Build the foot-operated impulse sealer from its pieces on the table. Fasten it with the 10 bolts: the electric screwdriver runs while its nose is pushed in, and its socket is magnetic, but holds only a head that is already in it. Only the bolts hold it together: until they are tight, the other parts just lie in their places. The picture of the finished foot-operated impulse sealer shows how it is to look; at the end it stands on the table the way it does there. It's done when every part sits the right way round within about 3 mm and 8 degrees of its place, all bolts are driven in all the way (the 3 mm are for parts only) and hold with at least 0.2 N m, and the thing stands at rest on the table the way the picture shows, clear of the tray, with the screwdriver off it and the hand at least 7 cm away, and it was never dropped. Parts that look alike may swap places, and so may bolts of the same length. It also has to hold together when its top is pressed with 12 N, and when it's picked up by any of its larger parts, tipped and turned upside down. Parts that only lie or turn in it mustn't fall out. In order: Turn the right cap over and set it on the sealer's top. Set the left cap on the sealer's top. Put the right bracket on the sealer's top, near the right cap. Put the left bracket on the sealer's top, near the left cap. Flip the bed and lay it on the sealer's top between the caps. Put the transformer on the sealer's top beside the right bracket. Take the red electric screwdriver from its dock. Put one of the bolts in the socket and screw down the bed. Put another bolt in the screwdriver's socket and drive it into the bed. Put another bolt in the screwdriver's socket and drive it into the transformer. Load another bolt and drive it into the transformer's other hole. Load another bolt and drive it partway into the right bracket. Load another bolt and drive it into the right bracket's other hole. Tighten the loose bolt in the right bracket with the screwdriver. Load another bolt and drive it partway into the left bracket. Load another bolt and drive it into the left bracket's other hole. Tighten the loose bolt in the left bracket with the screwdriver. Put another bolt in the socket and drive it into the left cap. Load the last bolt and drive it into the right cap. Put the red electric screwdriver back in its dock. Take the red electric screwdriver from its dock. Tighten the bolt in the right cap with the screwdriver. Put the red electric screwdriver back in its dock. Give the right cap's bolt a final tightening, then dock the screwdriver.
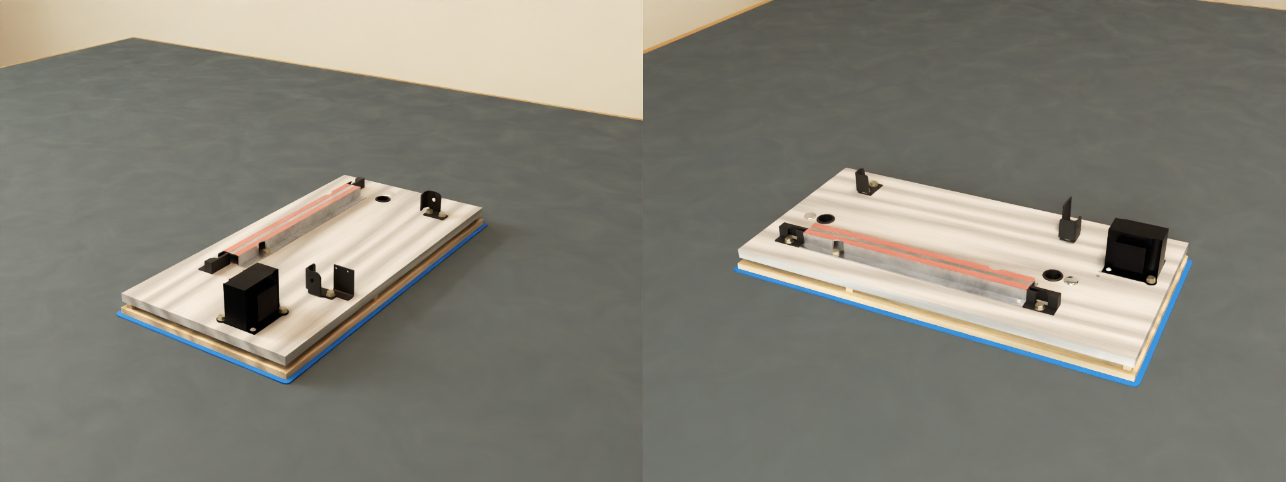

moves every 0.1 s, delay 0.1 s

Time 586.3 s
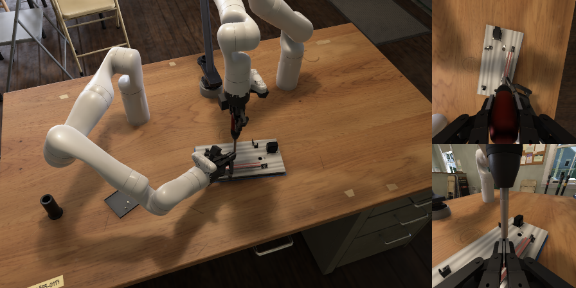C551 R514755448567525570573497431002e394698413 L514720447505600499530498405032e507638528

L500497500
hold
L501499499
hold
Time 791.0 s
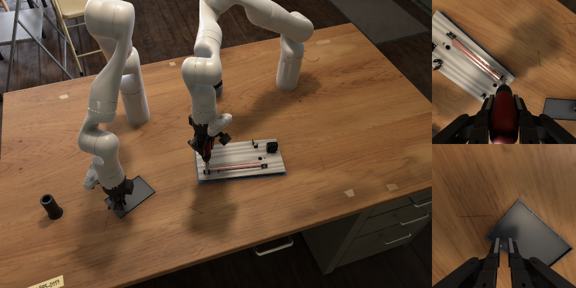C551 R421771410497600502508498600012e436624450 L488740441502600497432499427032e503648519

hold
hold
L501505501
L501506501
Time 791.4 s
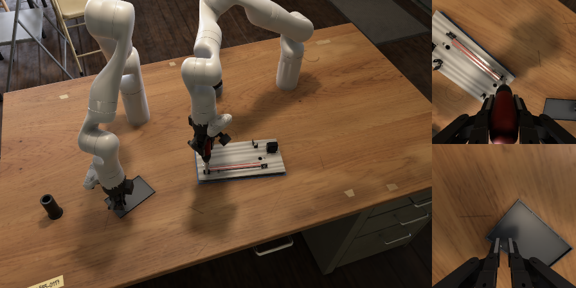C551 R421771410497600502508498600012e436624450 L488740441502600497432499427032e503648518

hold
L500506501
hold
L500505500
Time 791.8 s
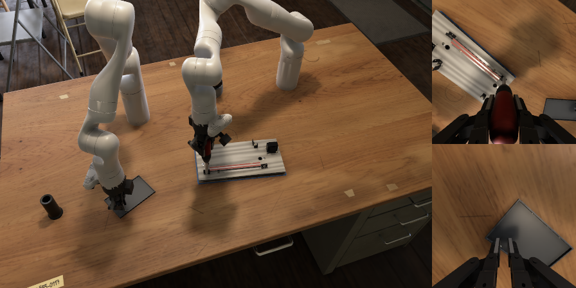C551 R421771410497600502508498600012e436624450 L488741441502600497432499427032e503648519

L500505500
hold
hold
hold
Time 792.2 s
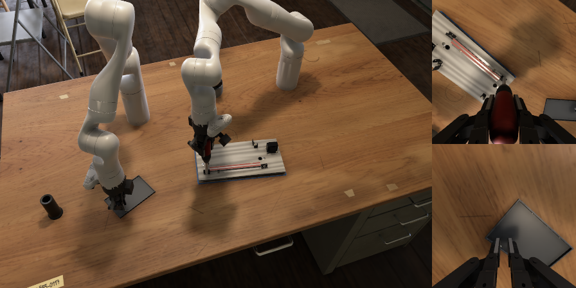C551 R421771410497600502508498600012e436624450 L488741441502600497432499427032e503649518

L500506501
hold
hold
L500505500
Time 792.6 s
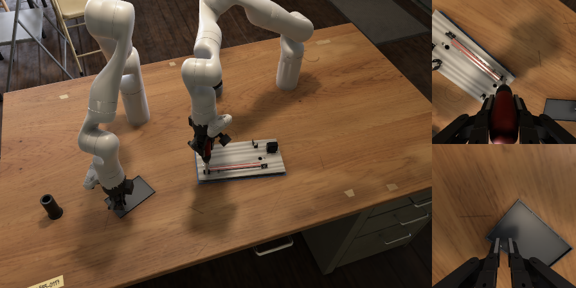C551 R421771410497600502508498600012e436624450 L488741441502600497432499427032e503649519

hold
hold
hold
hold
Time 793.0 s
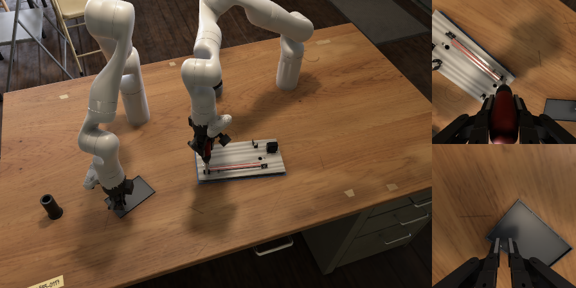C551 R421771410497600502508498600012e436624450 L488741441502600497432499427032e503649518

L501506500
hold
hold
hold
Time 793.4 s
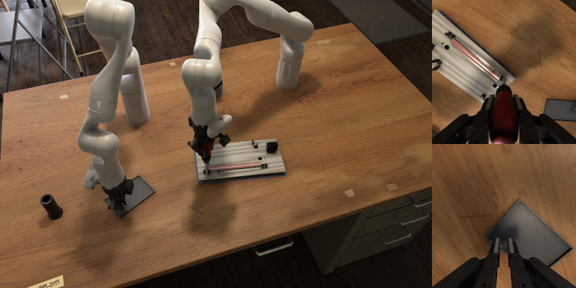C551 R421771410497600502508498600012e436624450 L488741441502600497432499427032e503649518

hold
L500506501
hold
hold
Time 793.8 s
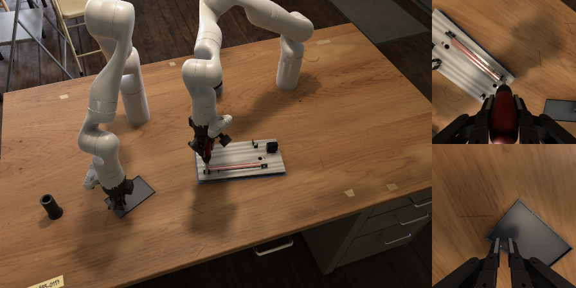C551 R421771410497600502508498600012e436624450 L488741441502600497432499426032e503649518

hold
hold
hold
hold
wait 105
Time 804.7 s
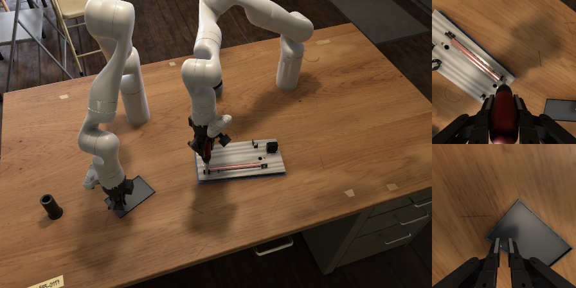C551 R421771410497600502508498600012e436624450 L488741441502600497432499427032e503649519

hold
hold
hold
hold
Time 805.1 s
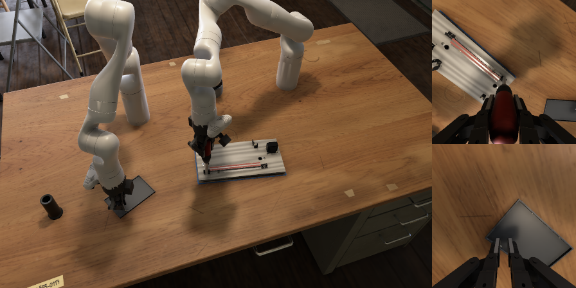C551 R421771410497600502508498600012e436624450 L488741441502600497432499427032e503649519

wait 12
R500499500500499500500 L501505500
R500498500500496500500 L501503500
R501497500500492500500 L501501500
R501496499500489500500 L500499500
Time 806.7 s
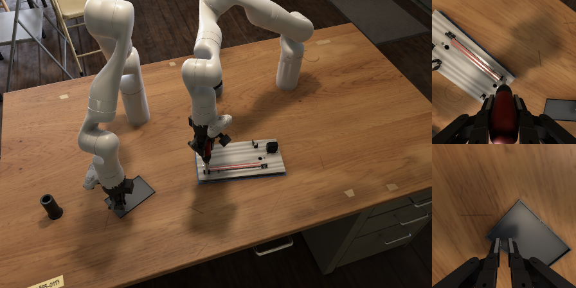C551 R421770410497600502504498600012e436624450 L488741441502600497432499427032e503649518

R502494498500486500500 L500495500
R502493498500483500500 L500491500
R504495497500481500500 L501486500
R504497497500481500500 L501483500
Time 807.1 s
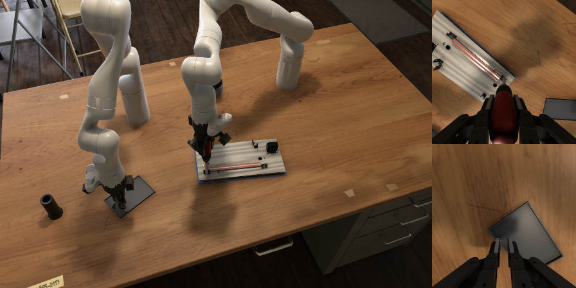C551 R422768410497600502481498598012e434623452 L488739441502600497432499427032e503648519

R504498497500482500500 L500488500
R503499498500484500500 L499492500
R503501498500488499500 L499493500
R502502499500492500500
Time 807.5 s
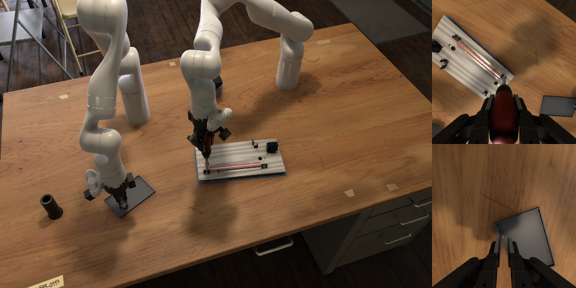C551 R423767408497600501457498590012e432622452 L488734441502600497432500427032e505646519

R500502500500496500500
hold
R500500500500500500500
R501500500
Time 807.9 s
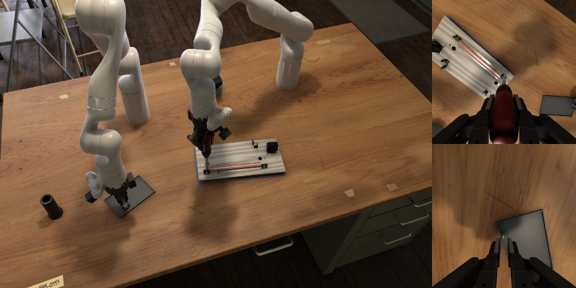C551 R423768408497600501452498588012e431622452 L488734441502600497432500427032e505646519

R500500500
hold
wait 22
R500501500500501500500
R500503500500502500500
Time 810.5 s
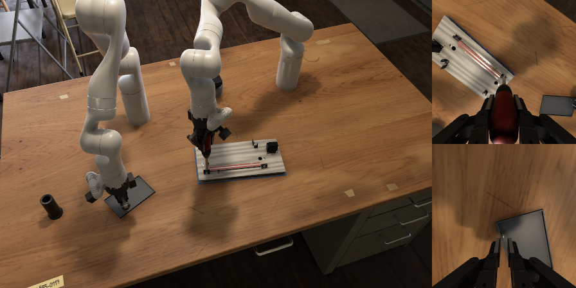C551 R423768408497600501452498588012e431622452 L488734441502600497432500427032e505646519

R500506500500503500500
R501508500500504500500
R501509500500503500500
R500509500500502500500
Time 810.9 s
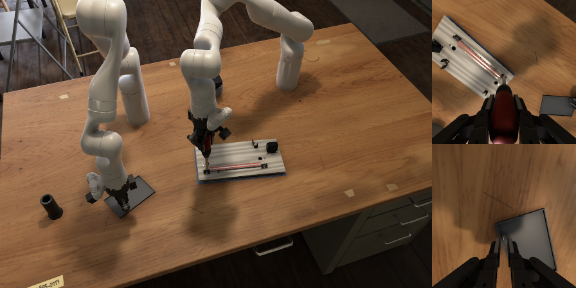C551 R424770408497600501456498590012e432624450 L488734441502600497432499427032e505646519

R500508501
R500505501
R500502501
R499500502
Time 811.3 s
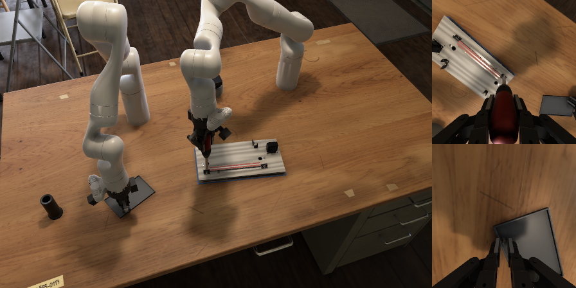C551 R424773408497600501458498591012e432625448 L488734441502600497432499427032e505646519

R498500504
R498500505
R497500506
R497500506
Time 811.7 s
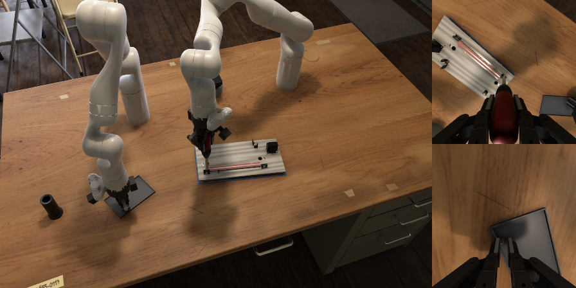C551 R423773410497600501458498591012e432625449 L488734441502600497432499427032e505646519

R496500507
R496500507
R496500506
R497500505
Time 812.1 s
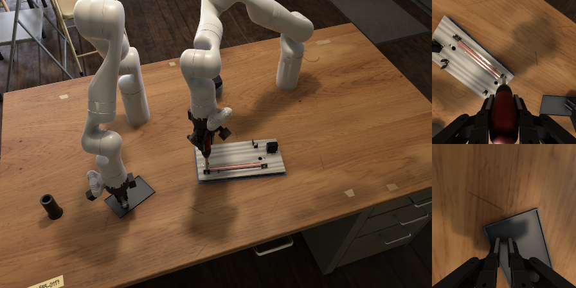C551 R422773413497600501458498591012e430624450 L488734441502600497432500427032e505646519

R498500504
R499499502
R499498500
R500496499
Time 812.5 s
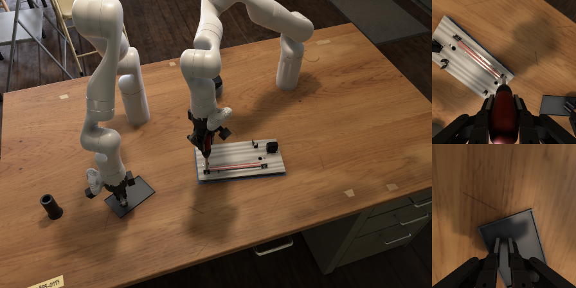C551 R421773414497600501458498591012e430623450 L488734441502600497432500427032e505646519

R501494499
R501492500
R500492500
R500494500
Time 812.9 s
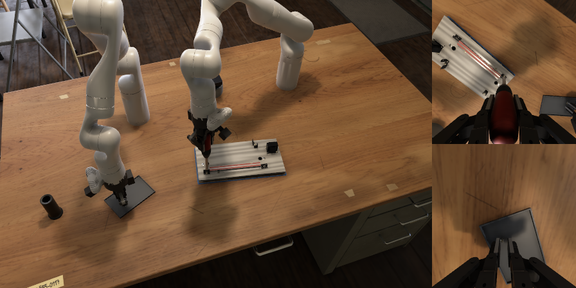C551 R421771414497600501458498591012e430622452 L488734441502600497432500427032e505646519

R500497499
hold
hold
hold
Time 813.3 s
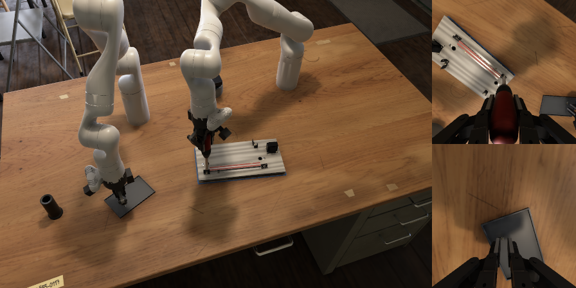C551 R421769414497600501458498591012e430621453 L488734441502600497432500427032e505646519

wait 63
R500500500500501500500
R500499500500503500500
R500499500500506500500
R501499500500510500500
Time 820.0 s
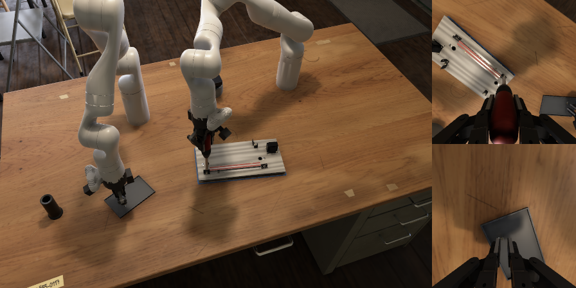C551 R421769414497600501461498592012e430621453 L488734441502600497432500427032e505646519

R500499500500513500500
R500498500500516500500
R500498501500518500500
R500498500500518500500
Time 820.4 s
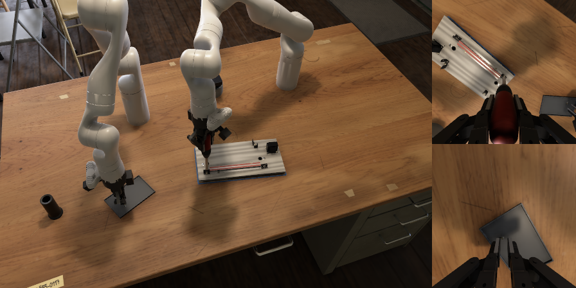C551 R421768414497600501481498598012e433621454 L488734441502600497432500427032e505646519

R499498500500518500500
R501498500500518500500
R500498500500518500500
R500498500500518500500
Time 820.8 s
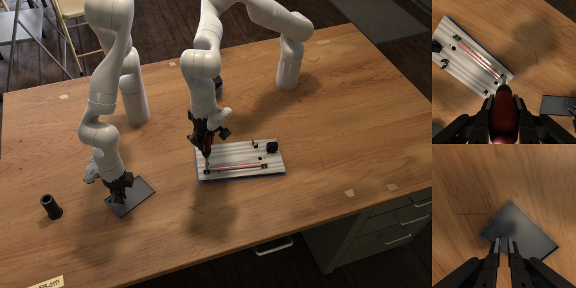C551 R421767414498600502508498600012e436621454 L488734441502600497432500427032e505646519

R499499500500518500500
R501499500500518500500
R501499500500518500500
R500499500500517500500
